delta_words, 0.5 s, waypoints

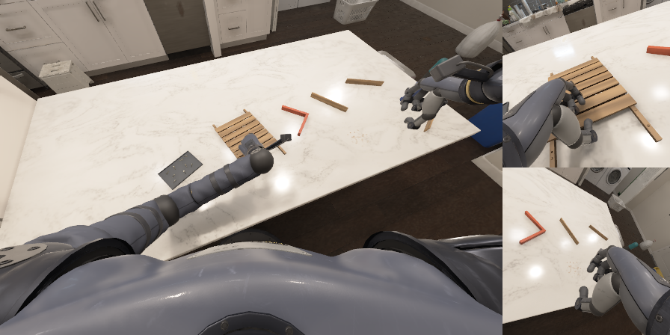R 391 321 315, 0 100 0, 19 0 98, 17, tips 17 25 107, 17 69 108, 7 44 74, -10 40 66, -22 39 59. L 27 572 390, 24 92 31, 56 13 -82, 17, tips 17 -25 106, 17 -69 107, 7 -44 74, -10 -41 66, -21 -40 59. Base. Camera 596, 0 89 47, 100 0 0

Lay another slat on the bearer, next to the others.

R right 0t500499500i500500500m500500499r500500500l500500500 L up 39 open 1t500501501i500500500m500500500r500500500l500500500 B500500500
